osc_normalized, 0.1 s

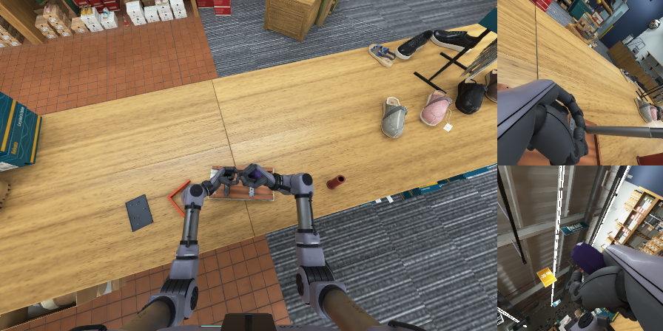R 373 35 1065, -53 82 20, 79 39 48, 0, tips 35 64 103, 21 39 66, 5 38 66, -11 34 62, -26 31 59. L 459 36 875, -3 -97 -25, -95 -5 30, 0, tips 15 -41 108, 21 -50 109, 5 -43 67, -12 -41 60, -27 -39 54. Base. Head 0 69. Camera 216 0 1645, 36 0 -93, 0 -100 0

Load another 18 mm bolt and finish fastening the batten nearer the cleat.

[0.000, 0.000, 0.000, 0.000, 0.000, 0.000, 1.00, 0.000, 0.000, 0.000, 0.000, 0.000, 0.000, 0.000, 0.000, 0.000, 0.000, 0.000, 0.000, 0.000, 0.000, 0.000, 0.003, -0.001, 0.001, 0.015, 0.011, -0.062, 1.00, 0.000, 0.000, 0.000, 0.000, 0.000, 0.000, 0.000, 0.000, 0.000, 0.000, 0.000, 0.000, 0.000, 0.000, 0.000, 0.000, 0.000, 0.000, 0.000, 0.000]
